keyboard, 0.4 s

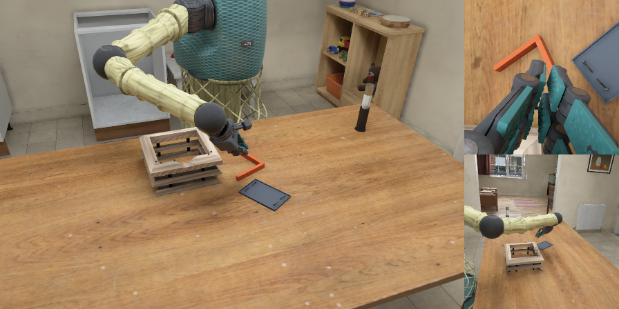R 33 669 1075, 37 76 54, -2 58 -81, 6. Base. Camera 816, 1 54 84, 100 -1 0

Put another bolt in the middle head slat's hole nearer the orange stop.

> a44 r3 w40 i9 e17 j17 x6
